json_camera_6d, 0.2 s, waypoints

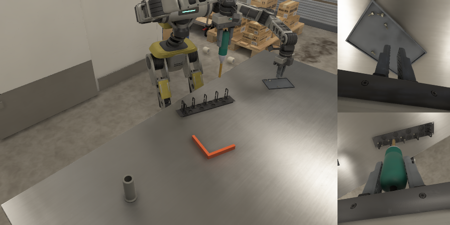R 231 -292 1153, 1 79 62, -91 26 -32, 36. L 610 -207 1519, 1 78 62, 80 -38 47, 14. Base. Camera 1590, 0 -78 -62
{"right": {"position": [0.231, -0.292, 1.153], "rotation": [0.406, 0.563, -0.719, -0.914, 0.256, -0.315], "gripper": 0.036}, "left": {"position": [0.610, -0.207, 1.519], "rotation": [-0.602, -0.495, 0.627, 0.799, -0.378, 0.469], "gripper": 0.014}, "base": [0.000, 0.000, 0.000]}

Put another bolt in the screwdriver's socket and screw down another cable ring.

{"right": {"position": [0.230, -0.294, 1.152], "rotation": [0.406, 0.563, -0.720, -0.914, 0.256, -0.315], "gripper": 0.026}, "left": {"position": [0.604, -0.208, 1.520], "rotation": [-0.701, -0.442, 0.560, 0.713, -0.439, 0.546], "gripper": 0.014}, "base": [0.000, 0.000, 0.000]}
